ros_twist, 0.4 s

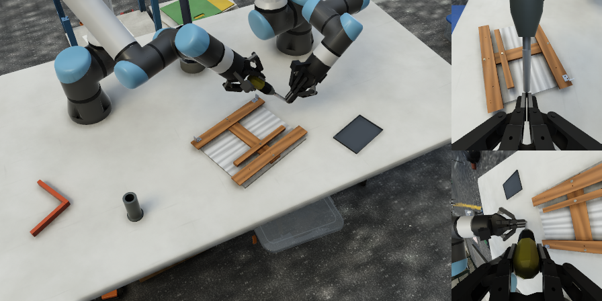R 405 44 232, 1 67 -74, -2 -74 -67, 33. L 405 187 109, 0 -63 -78, -100 0 0, 2. Camera 1210 -422 1073, -56 26 -78, 43 90 -1

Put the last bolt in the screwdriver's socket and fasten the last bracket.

right_twist: {linear: {x: 0.000, y: 0.000, z: 0.000}, angular: {x: 0.00, y: 0.00, z: 0.00}}
right_gripper: {position: 0.022}
left_twist: {linear: {x: 0.000, y: 0.000, z: -0.001}, angular: {x: 0.00, y: 0.00, z: 0.00}}
left_gripper: {position: 0.017}
